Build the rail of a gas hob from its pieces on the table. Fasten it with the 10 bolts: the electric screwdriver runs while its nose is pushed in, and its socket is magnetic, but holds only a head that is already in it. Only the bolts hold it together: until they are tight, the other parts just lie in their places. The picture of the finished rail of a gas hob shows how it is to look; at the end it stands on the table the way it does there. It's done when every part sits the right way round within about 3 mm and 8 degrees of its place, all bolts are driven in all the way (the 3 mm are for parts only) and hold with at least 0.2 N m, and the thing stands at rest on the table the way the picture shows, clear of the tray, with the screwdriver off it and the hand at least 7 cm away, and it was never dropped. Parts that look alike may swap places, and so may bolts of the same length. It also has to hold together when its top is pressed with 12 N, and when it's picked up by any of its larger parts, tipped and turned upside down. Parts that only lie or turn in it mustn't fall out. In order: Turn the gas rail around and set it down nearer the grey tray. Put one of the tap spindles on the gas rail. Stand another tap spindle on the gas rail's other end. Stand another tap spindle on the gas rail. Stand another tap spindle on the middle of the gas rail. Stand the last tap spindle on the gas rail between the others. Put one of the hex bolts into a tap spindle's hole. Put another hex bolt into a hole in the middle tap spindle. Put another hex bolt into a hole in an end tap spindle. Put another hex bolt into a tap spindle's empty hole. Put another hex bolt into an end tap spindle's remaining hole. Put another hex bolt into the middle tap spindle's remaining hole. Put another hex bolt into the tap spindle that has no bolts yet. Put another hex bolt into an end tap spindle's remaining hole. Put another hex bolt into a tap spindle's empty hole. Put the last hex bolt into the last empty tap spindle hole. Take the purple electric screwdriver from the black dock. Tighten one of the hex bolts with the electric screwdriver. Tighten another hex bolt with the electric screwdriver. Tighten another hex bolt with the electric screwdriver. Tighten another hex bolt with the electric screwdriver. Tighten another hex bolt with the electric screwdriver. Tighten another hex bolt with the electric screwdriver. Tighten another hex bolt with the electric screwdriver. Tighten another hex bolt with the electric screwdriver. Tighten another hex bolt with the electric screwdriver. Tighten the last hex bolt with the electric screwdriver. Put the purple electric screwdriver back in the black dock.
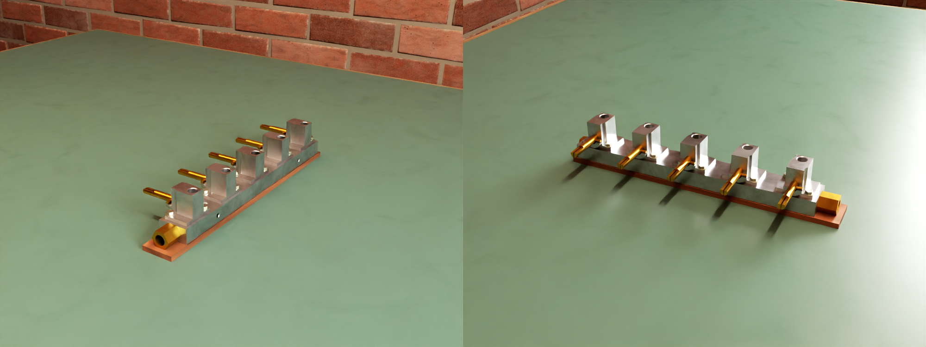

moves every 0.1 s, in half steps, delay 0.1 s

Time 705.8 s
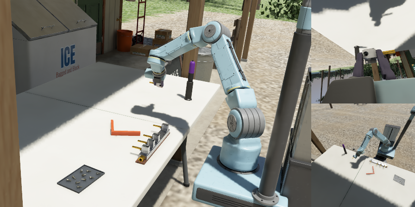C521 R519640685518583553406500533028e570558622

B500559500
B499557500
B499553500
B500549500
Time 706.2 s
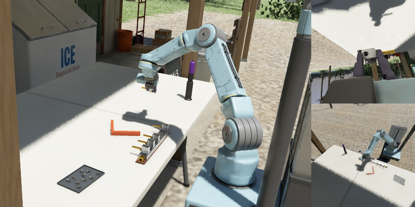C521 R510640661518583553406500533028e561558598

B500544500
B500540500
B500535500
B500529500
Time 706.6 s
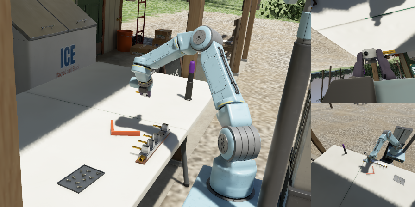C521 R503640644518583553406500533028e554558579

B500524500
B500518500
B500513500
B500507500
